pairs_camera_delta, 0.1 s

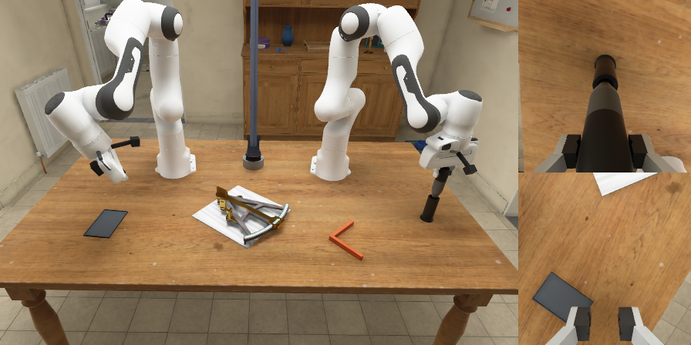R -428 4 1050, 36 66 66, 49 47 -73, 22. L 646 1 1176, -1 85 52, -97 13 -23, 37. Camera 822, 1 -85 -53

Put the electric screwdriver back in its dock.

R: position x=+0 y=+0 z=+0 | L: position x=-1 y=+5 z=+3 grip=-10
